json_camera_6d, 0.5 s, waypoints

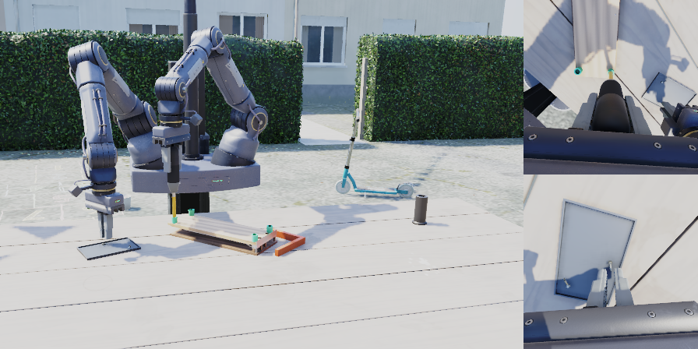R -437 166 1429, -2 97 24, -82 -15 55, 10. L -260 -23 1486, -1 97 23, -52 19 -83, 36. Base. Camera 538, 2 -97 -23
{"right": {"position": [-0.437, 0.166, 1.429], "rotation": [-0.569, 0.185, -0.801, -0.822, -0.152, 0.549], "gripper": 0.010}, "left": {"position": [-0.260, -0.023, 1.486], "rotation": [0.853, 0.132, -0.504, -0.521, 0.193, -0.831], "gripper": 0.036}, "base": [0.000, 0.000, 0.000]}

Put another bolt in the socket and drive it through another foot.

{"right": {"position": [-0.437, 0.166, 1.429], "rotation": [-0.569, 0.184, -0.801, -0.822, -0.152, 0.549], "gripper": 0.009}, "left": {"position": [-0.260, -0.028, 1.484], "rotation": [0.853, 0.132, -0.504, -0.521, 0.192, -0.832], "gripper": 0.020}, "base": [0.000, 0.000, 0.000]}
